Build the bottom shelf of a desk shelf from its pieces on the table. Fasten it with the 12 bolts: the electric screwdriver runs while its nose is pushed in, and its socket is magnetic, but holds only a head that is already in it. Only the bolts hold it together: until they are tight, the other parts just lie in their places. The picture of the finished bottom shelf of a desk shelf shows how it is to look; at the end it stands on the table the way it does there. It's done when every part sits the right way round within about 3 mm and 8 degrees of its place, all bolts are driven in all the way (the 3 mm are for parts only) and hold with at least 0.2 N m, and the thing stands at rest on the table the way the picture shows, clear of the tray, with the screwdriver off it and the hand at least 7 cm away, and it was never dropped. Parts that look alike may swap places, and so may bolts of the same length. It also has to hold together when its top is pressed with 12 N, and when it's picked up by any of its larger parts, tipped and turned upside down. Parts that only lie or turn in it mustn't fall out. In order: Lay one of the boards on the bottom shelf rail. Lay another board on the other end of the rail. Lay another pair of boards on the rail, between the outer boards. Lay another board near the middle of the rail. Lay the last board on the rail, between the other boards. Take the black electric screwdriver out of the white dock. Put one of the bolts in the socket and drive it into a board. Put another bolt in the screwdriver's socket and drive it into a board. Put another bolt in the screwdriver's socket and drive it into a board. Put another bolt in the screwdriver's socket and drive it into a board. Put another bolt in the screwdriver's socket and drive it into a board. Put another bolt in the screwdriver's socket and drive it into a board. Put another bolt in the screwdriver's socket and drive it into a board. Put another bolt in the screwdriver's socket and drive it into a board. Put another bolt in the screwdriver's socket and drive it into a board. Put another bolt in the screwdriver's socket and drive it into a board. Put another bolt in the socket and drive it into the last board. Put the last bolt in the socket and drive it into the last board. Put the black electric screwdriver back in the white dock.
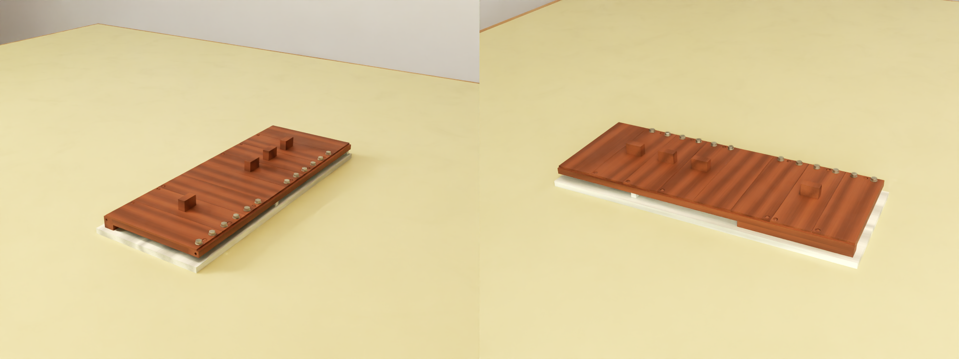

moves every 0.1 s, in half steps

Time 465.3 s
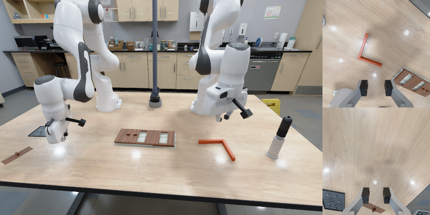C527 R378618392496600501517502402024e399482465 L562589382500600500409500458029e574471479

R392498482498536498500
R394496479498536498500
R394496479500536498500
R394498481500536500500
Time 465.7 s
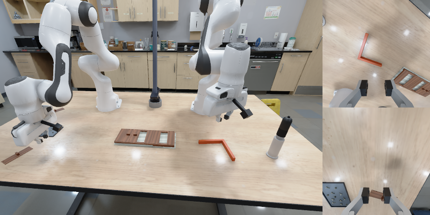C527 R355618388498600502491501400024e394485459 L562589382500600500409500458029e574471479

R394498483498534500500e479524468
R400498483498532498500
R406496484498532498500
R421502487500528500500
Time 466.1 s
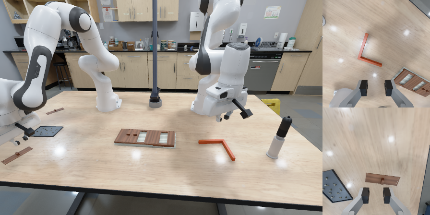C527 R334617384500600501467501406024e388490453 L562589382500600500409500458029e574471479

R437510492500520500500
R459522496498512500500
R478528498498506500500
R494528499
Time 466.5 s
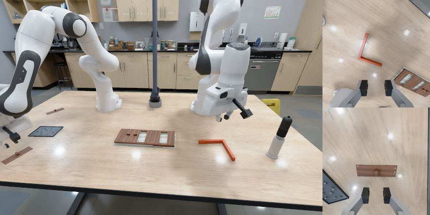C527 R324621383501600501457501410024e385495448 L562589382500600500409500458029e574471479

R498520498
R502510498
hold
R500500502500502500500
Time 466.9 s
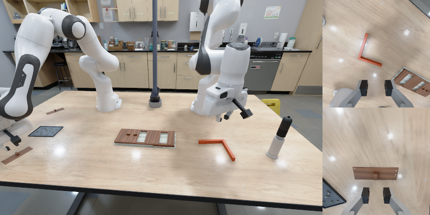C527 R324624383500600501457501410024e384497447 L562589382500600500409500458029e574471479

hold
R500500500
hold
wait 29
R500504500
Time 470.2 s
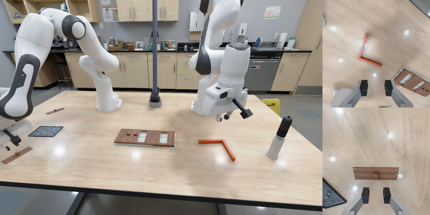C527 R324624383500600501456501410024e384497447 L562589382500600500409500458029e574471479

R500512500
R500524502
R500532502498500500500
R500532502
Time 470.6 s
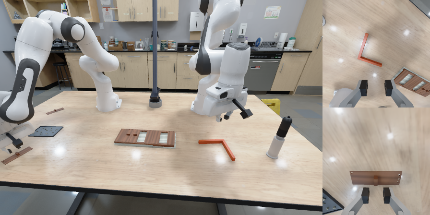C527 R324629383500600500456500410024e383499445 L562589382500600500409500458029e574471479

R500528502
R498522500
R500520502
R502516500
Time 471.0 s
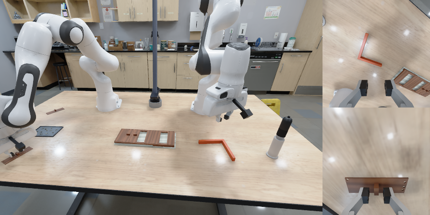C527 R324634383500600500456500410024e382502442 L562589382500600500409500458029e574471479

R500510498
hold
hold
R500500500500500500476
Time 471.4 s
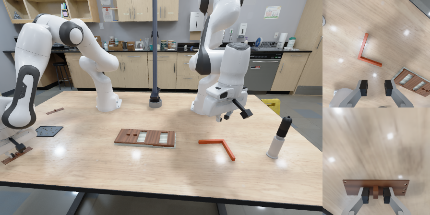C527 R324635383500600500456500410024e382503442 L562589382500600500409500458029e574471479

hold
hold
hold
hold
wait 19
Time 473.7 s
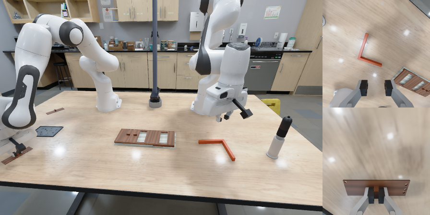C527 R324635383500600500456500410007e382503442 L562589382500600500409500458029e574471479

R500494500
R502486500
R502470500500498500500
R506458501500496500500
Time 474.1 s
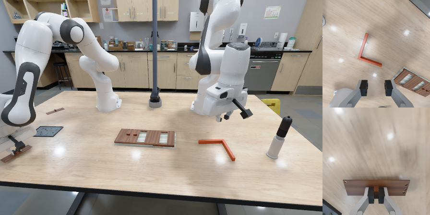C527 R324631383500600500457500410007e382501443 L562589382500600500409500458029e574471479

R518454502500488500500
R537460509500476500500
R559472513500460500500
R578482515500446500500
